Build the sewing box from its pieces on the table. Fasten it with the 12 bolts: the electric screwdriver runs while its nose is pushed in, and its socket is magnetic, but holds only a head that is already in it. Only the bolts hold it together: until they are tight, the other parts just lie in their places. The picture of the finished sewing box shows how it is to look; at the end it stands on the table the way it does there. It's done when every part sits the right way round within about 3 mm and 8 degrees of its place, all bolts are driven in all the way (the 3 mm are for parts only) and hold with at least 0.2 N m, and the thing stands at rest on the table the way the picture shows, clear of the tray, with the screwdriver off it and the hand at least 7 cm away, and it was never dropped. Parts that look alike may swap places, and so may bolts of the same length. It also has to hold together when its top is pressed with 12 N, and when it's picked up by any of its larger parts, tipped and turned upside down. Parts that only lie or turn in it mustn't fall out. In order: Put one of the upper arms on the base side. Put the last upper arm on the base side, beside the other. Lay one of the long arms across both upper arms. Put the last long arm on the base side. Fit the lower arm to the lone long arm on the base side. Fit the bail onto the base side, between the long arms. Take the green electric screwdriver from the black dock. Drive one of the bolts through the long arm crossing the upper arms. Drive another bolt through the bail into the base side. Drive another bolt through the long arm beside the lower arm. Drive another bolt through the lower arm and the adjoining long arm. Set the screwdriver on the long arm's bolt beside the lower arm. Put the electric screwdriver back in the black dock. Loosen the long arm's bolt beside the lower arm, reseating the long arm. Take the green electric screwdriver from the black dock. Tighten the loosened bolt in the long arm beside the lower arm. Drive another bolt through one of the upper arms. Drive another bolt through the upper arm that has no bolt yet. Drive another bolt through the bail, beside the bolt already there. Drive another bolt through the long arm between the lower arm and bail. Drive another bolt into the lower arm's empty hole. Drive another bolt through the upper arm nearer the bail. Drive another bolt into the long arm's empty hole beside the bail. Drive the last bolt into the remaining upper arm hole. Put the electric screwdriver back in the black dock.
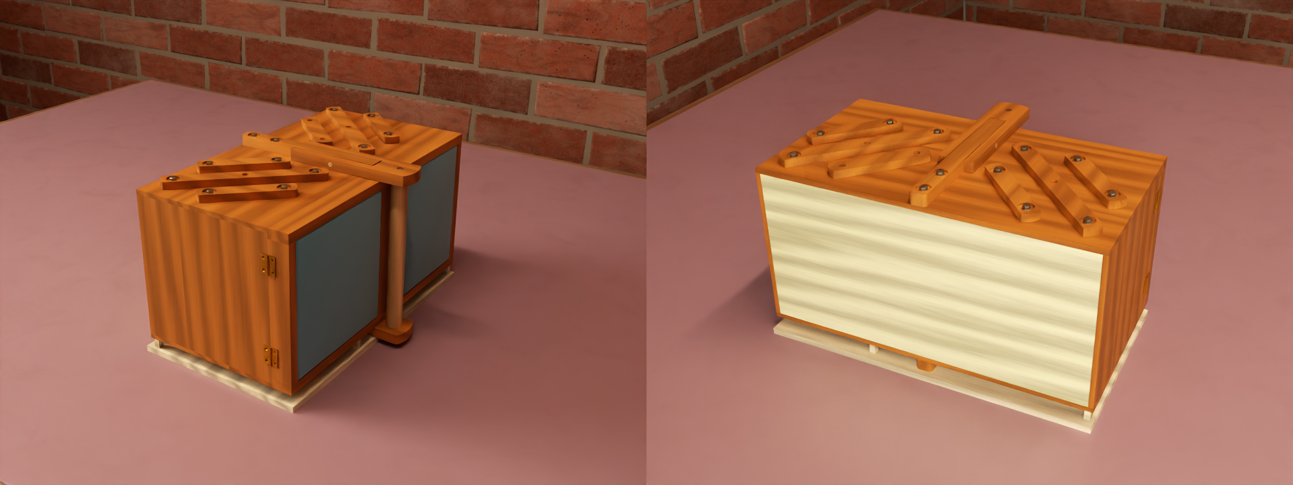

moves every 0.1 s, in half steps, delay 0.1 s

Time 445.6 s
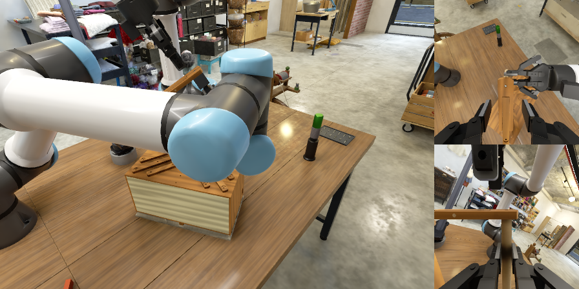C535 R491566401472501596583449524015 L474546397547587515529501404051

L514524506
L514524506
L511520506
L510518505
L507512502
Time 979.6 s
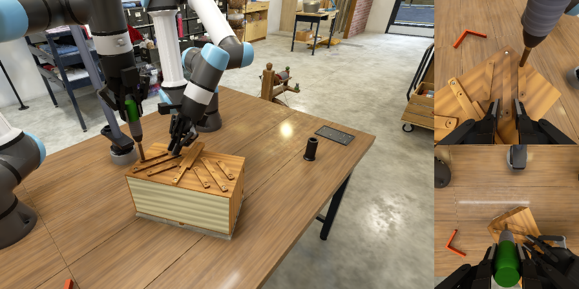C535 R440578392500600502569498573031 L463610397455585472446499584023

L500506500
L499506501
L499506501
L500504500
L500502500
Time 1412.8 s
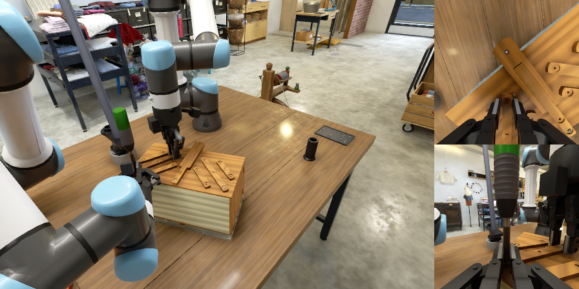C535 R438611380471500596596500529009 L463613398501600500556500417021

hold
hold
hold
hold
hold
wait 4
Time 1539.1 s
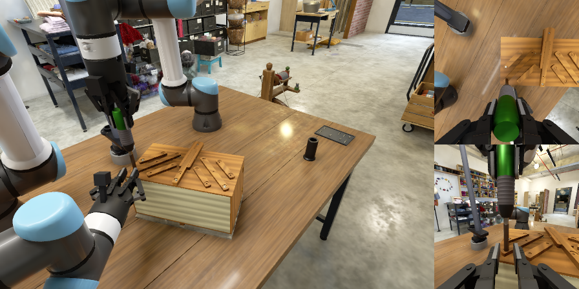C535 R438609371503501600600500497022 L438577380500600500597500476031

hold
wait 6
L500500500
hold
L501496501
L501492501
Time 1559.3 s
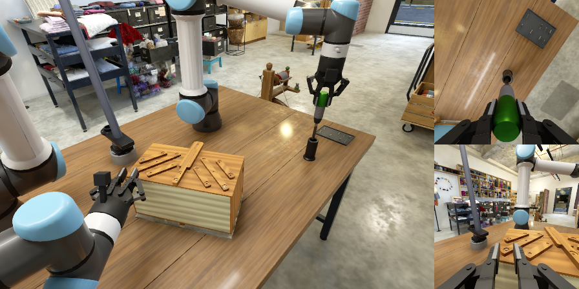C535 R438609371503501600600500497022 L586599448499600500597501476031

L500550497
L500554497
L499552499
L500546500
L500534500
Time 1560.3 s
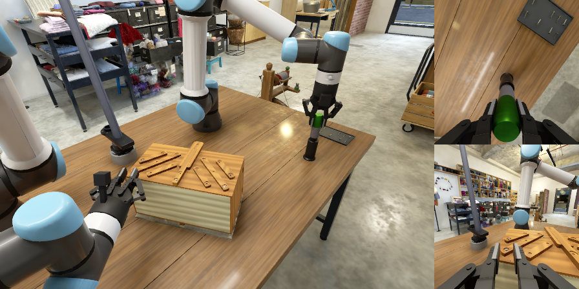C535 R438609371503501600600500497022 L587619448500600499597500476031

L499500501
hold
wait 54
L499502501501500501515
L499500501501500501509
hold
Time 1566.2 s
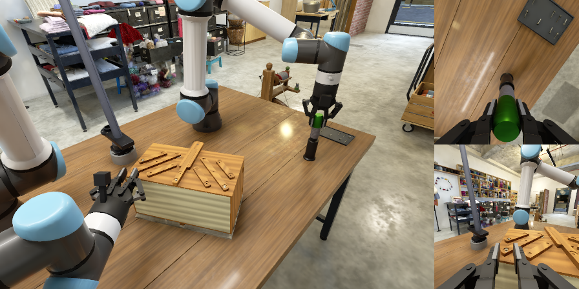C535 R438609371503501600600500497022 L587619448499600500597500476045

hold
L500500500500500500510
hold
hold
hold
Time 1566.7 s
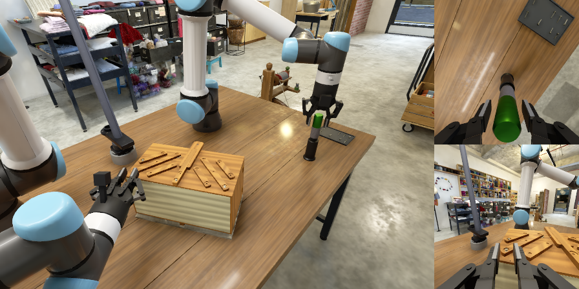C535 R438609371503501600600500497022 L587619448499600500597501476051

hold
L500492500
L499484499
L499468499
L499454499
L499440499
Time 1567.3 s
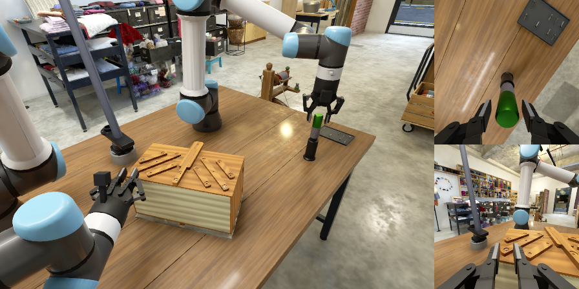C535 R438609371503501600600500497022 L586614448499600500597500476051

L494432497
L483436491501504501500
L467448485501506501500
L450466478500508500500
L435480473500510500500
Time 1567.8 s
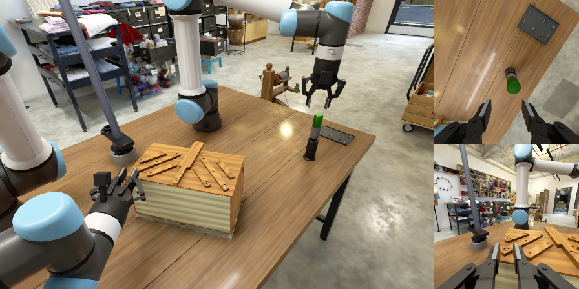C535 R438609371503501600600500497022 L579598445500600500596500472051

L423490470500510503500
L422496469499512501500
L421500467500512500500
L416502466500512500500
L416502466500514500500
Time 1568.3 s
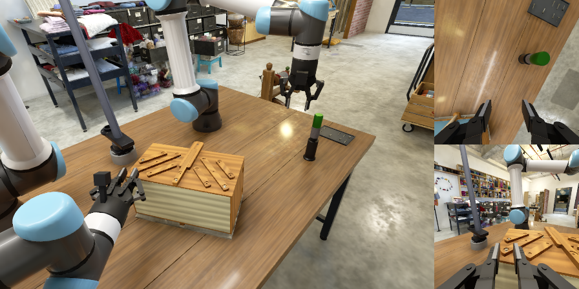C535 R438609371503501600600500497022 L557596436500600500592500462051

L416500468499514501500
L415500467500512503500
L412500464499512501500
L412502464500514500500
L413502468500512500500
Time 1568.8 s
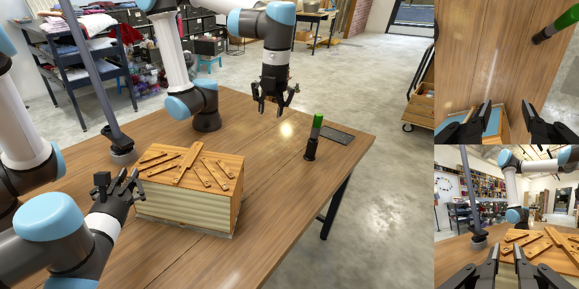C535 R438609371503501600600500497022 L533597427500600501587500450051

L415502470499512501500
L416502468500512503500
L416502466500512503500
L418500464499514501500
L416498466499514501500
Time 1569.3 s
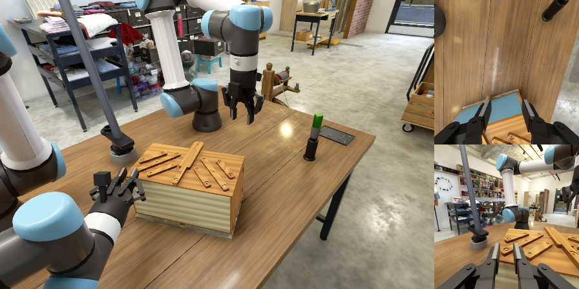C535 R438609371503501600600500497022 L512597419500600501581500441051

L416498466499512501504
L416500466499512501500
L416500466499512501500
L415498464499512501500
L416498466499514501500
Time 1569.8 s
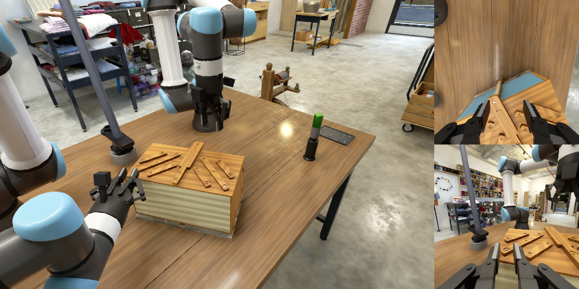C535 R438609371503501600600500497022 L489597410501600501573500432055

L419498466500514503500
L419498466500512503500
L419500466499512501500
L422502469499512501500
L433508472499510501500
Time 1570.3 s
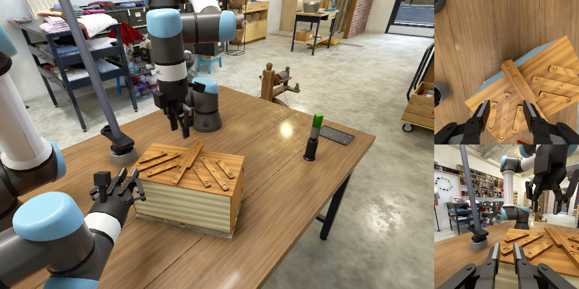C535 R438609371503501600600500497022 L466596401501600501564500424055

L447518478499508501500
L464528484500506503500
L478534491
L490536495499502501500
L499530499
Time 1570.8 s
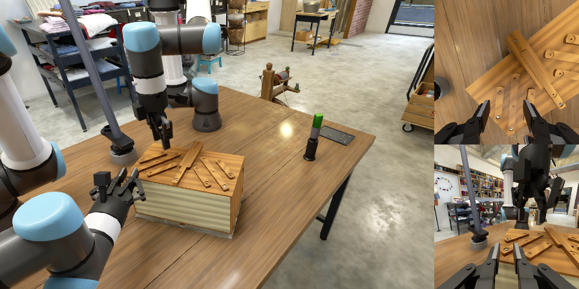C535 R438609371503501600600500497022 L455603397500600501560501420055

L500522500
L501516501
hold
L500502500
hold
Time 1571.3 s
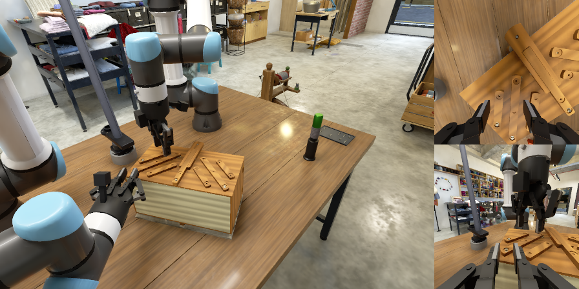C535 R438609371503501600600500497022 L455607397500600500560500420055

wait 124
R500500503500498500500
R500502506500494500493
R502504511500488500500
R502504517499482499489
R501504518497482500500
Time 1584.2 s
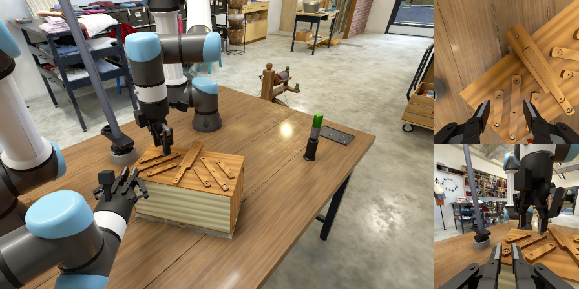C535 R438610373496501600600500504010 L455607397500600500560500420055

R502506517499486501500
R501504516500492500500
R498502515
R499502514
R500502511
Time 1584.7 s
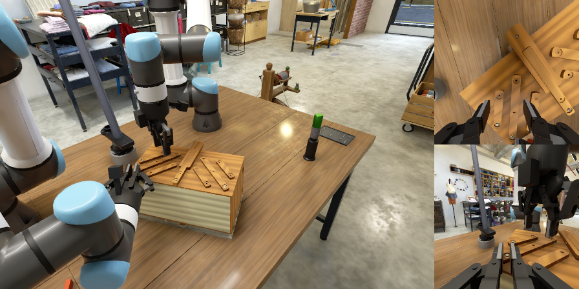C535 R438611377487502599599499513011 L455607397500600500560500420055

R500500508
R501500507
hold
R499500501
hold
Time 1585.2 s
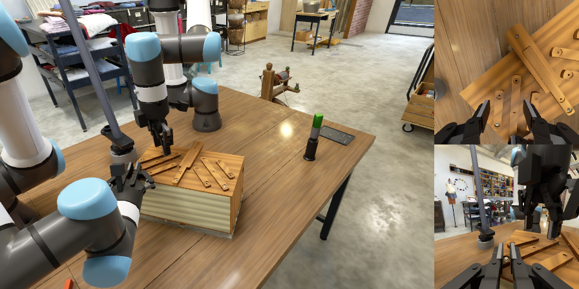C535 R438611379488502599599499512011 L455607397500600500560500420055

R500500500
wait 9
R500502500
hold
R500502500
R500502500
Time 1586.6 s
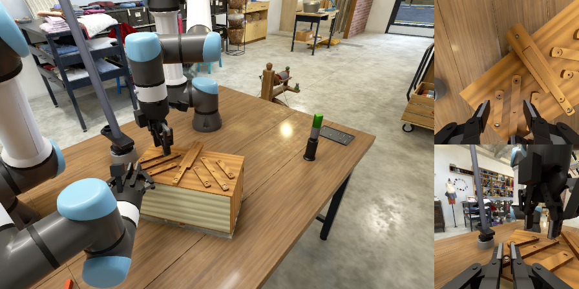C535 R438611379488502599599499512011 L455607397500600500560500420055

R501502501
hold
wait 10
R497500500
hold
R500500500
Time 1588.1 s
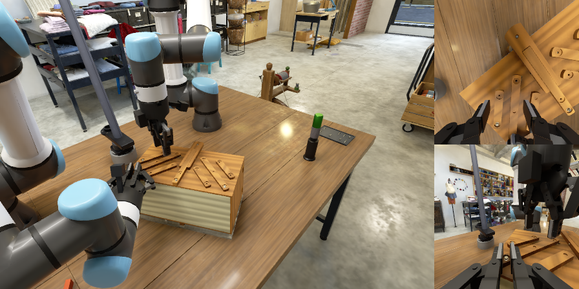C535 R438612379488502599599499512011 L455607397500600500560500420055

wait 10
R500502500
hold
R500500500
hold
hold
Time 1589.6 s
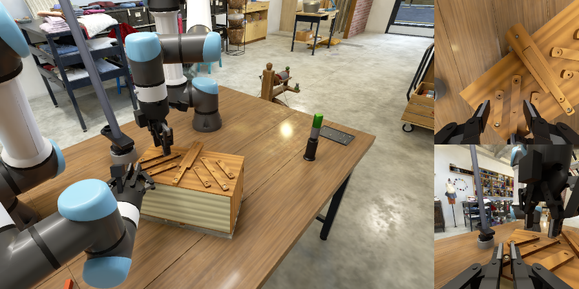C535 R438612379488502599599499512011 L455607397500600500560500420055

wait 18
R500502500
hold
hold
hold
hold
hold
hold
hold
hold
hold
R500502500500500500495
R500502500500500500495
hold
hold
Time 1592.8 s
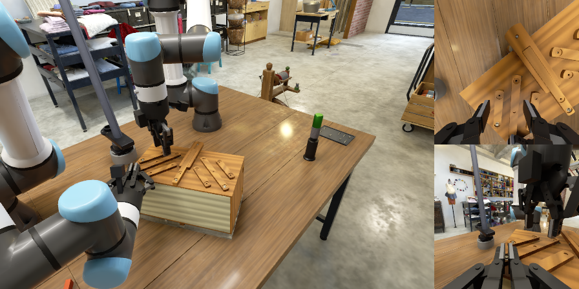C535 R438612379488502599599499512005 L455607397500600500560500420055

hold
hold
hold
hold
hold
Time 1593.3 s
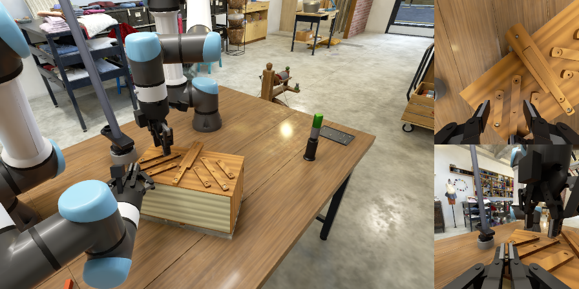C535 R438612379488502599599499512005 L455607397500600500560500420055

hold
hold
hold
hold
hold
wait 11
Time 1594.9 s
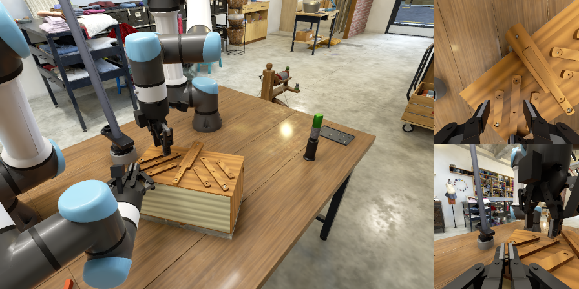C535 R438612379488502599599499512005 L455607397500600500560500420055

hold
hold
hold
hold
hold
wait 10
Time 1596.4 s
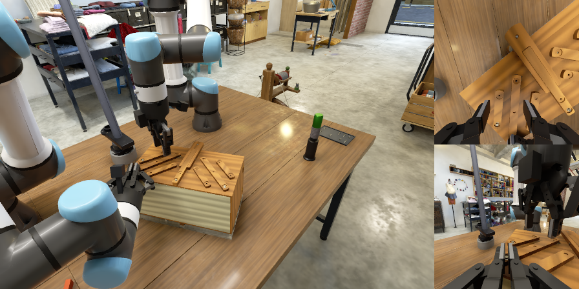C535 R438612379488502599599499512005 L455607397500600500560500420055

hold
hold
hold
hold
hold
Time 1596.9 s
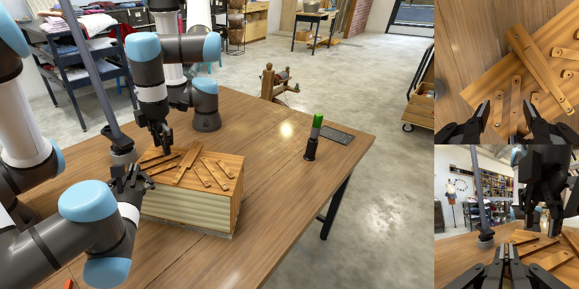C535 R438612379488502599599499512005 L455607397500600500560500420055

hold
hold
hold
hold
hold
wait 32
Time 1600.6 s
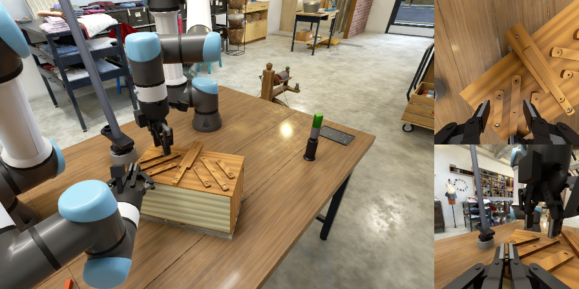C535 R438612379488502599599499512005 L455607397500600500560500420055

hold
hold
hold
hold
hold
hold
